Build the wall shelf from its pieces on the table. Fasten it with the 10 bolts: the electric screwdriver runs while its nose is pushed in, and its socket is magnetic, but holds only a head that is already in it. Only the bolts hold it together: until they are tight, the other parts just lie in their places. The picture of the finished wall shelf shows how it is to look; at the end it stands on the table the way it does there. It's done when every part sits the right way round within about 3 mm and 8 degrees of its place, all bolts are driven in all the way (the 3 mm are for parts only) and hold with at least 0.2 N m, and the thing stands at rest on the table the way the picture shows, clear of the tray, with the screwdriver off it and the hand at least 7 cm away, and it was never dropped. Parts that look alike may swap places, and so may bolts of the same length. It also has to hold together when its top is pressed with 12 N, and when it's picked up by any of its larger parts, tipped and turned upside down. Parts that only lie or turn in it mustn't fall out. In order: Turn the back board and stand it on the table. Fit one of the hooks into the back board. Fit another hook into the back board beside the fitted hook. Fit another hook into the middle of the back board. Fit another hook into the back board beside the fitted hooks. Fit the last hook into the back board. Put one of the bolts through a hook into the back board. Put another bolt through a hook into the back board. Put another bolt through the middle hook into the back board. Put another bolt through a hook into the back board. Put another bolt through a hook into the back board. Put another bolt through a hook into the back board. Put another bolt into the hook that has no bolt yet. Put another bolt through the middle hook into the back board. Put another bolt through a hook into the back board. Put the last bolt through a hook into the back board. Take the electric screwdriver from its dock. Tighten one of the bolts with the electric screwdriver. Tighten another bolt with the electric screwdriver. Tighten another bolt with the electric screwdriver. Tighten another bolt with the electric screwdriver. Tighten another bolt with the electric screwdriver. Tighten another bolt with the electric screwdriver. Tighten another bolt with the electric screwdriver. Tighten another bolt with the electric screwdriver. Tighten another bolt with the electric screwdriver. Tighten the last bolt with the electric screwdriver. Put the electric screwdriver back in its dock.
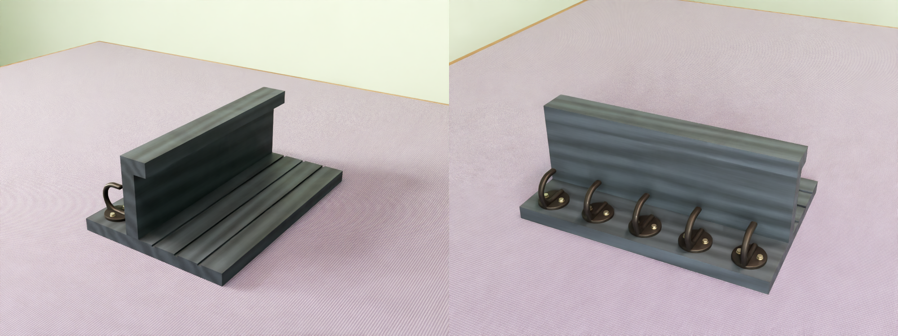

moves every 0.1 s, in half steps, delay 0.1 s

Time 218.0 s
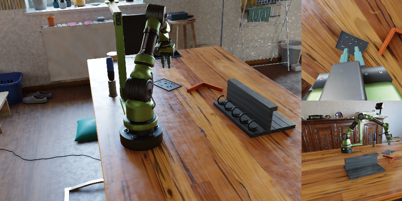C527 R515651648508597524595500469020e502565563

R497502497500528521500
R496510496500540533500
R497518494500552541500
R495522494498558545500
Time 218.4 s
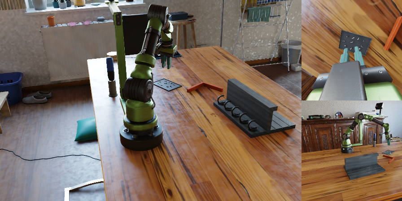C527 R515651648497597524586514452020e504566563

R493524495495560548500
R494526497494558549500
R497524500492558548500
R497524500492558548500
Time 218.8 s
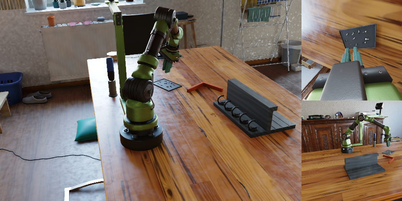C527 R513656647475593527549536421013e512569563

R499524499491558549500
R501524499489558550500
R501526501488556549500
R500526503486554550500
